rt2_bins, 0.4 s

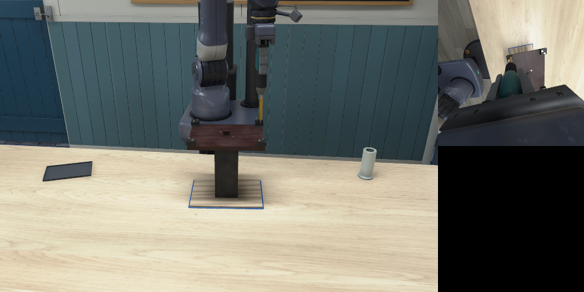R 413 193 365, 0 1 -100, 99 17 0, 34. Base. Camera 1507 201 649, -90 -10 -43, -11 99 -1

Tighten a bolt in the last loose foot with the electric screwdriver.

0 128 128 128 128 128 128 255 128 128 128
